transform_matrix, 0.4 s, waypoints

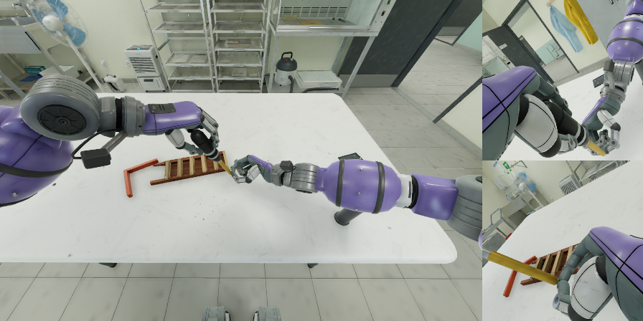R 457 33 884, -23 90 -37, 97 21 -10, 0, tips 18 38 106, 19 51 108, 6 44 69, -10 41 62. L 428 79 1047, 19 -34 -92, -44 81 -39, 22, tips 15 -25 124, 23 -62 125, 6 -61 126, -10 -43 56. Base. Head 0 50. Camera 164 0 1308, 64 0 -77, 0 -100 0
right matrix: 0.014 0.973 -0.231 0.457 0.385 0.208 0.899 0.033 0.923 -0.101 -0.372 0.884; gripper: 0.000; thumb: 0.018 0.038 0.106; index: 0.019 0.051 0.108; middle: 0.006 0.044 0.069; ring: -0.010 0.041 0.062
left matrix: -0.877 -0.443 0.186 0.428 -0.481 0.808 -0.340 0.079 0.000 -0.388 -0.922 1.047; gripper: 0.022; thumb: 0.015 -0.025 0.124; index: 0.023 -0.062 0.125; middle: 0.006 -0.061 0.126; ring: -0.010 -0.043 0.056
base: 0.000 0.000 0.000
head: 0.000 0.873

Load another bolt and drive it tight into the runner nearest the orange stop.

right matrix: 0.013 0.973 -0.231 0.456 0.384 0.208 0.899 0.032 0.923 -0.101 -0.371 0.885; thumb: 0.018 0.040 0.105; index: 0.020 0.049 0.107; middle: 0.006 0.044 0.070
left matrix: -0.877 -0.443 0.187 0.428 -0.481 0.808 -0.341 0.079 0.000 -0.389 -0.921 1.048; gripper: 0.007; thumb: 0.017 -0.047 0.118; index: 0.022 -0.052 0.121; middle: 0.006 -0.049 0.120
